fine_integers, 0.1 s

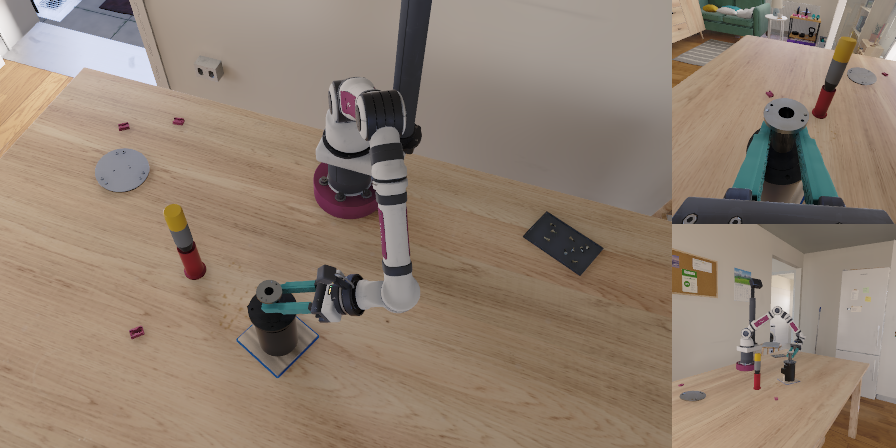R 410 -4 174, 13 -90 -42, -99 -15 2, 27. Camera 844 283 1118, -54 -20 -82, -34 94 -1
41017,-382,17420,16605,-14057,10420,2662

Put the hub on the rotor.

41050,-418,17213,16314,-14205,10433,61
